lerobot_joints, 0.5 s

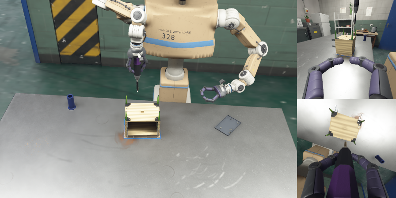R joints 135 28 -117 113 -72 36 -118, 343 -227 384, -4 0 -100, 32 -95 -1, 26, tips 0 -25 146, 0 17 146. L joints -13 48 -28 102 -27 32 110, 271 149 164, 36 -93 -10, -93 -36 6, 13, tips 0 15 130, 0 -14 130. Torso joints 581. Base. Camera 1726 -138 1416, -75 -1 -66, -4 100 3
{"right_j1.pos": 135.1, "right_j2.pos": 28.2, "right_j3.pos": -117.0, "right_j4.pos": 112.6, "right_j5.pos": -72.0, "right_j6.pos": 36.1, "right_j7.pos": -118.2, "right_grip.pos": 20, "right_thumb_x.pos": 0.0, "right_thumb_y.pos": -25.2, "right_thumb_z.pos": 145.5, "right_index_x.pos": 0.0, "right_index_y.pos": 17.1, "right_index_z.pos": 145.7, "left_j1.pos": -13.1, "left_j2.pos": 48.2, "left_j3.pos": -28.1, "left_j4.pos": 102.3, "left_j5.pos": -26.8, "left_j6.pos": 32.3, "left_j7.pos": 110.2, "left_grip.pos": 10, "left_thumb_x.pos": 0.0, "left_thumb_y.pos": 15.0, "left_thumb_z.pos": 130.2, "left_index_x.pos": 0.0, "left_index_y.pos": -14.2, "left_index_z.pos": 130.4, "t1.pos": 581.2, "forward.pos": 0.0, "left.pos": 0.0, "turn_left.pos": 0.0}

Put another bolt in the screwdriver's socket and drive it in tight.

{"right_j1.pos": 130.3, "right_j2.pos": 34.6, "right_j3.pos": -125.0, "right_j4.pos": 112.4, "right_j5.pos": -69.7, "right_j6.pos": 27.2, "right_j7.pos": -123.4, "right_grip.pos": 9, "right_thumb_x.pos": 0.0, "right_thumb_y.pos": 2.1, "right_thumb_z.pos": 133.9, "right_index_x.pos": 0.0, "right_index_y.pos": -20.0, "right_index_z.pos": 124.6, "left_j1.pos": 1.8, "left_j2.pos": 61.4, "left_j3.pos": -32.5, "left_j4.pos": 90.2, "left_j5.pos": -45.5, "left_j6.pos": 35.4, "left_j7.pos": 117.9, "left_grip.pos": 10, "left_thumb_x.pos": 0.0, "left_thumb_y.pos": 14.2, "left_thumb_z.pos": 130.2, "left_index_x.pos": 0.0, "left_index_y.pos": -14.1, "left_index_z.pos": 130.4, "t1.pos": 581.0, "forward.pos": 0.0, "left.pos": 0.1, "turn_left.pos": 0.0}
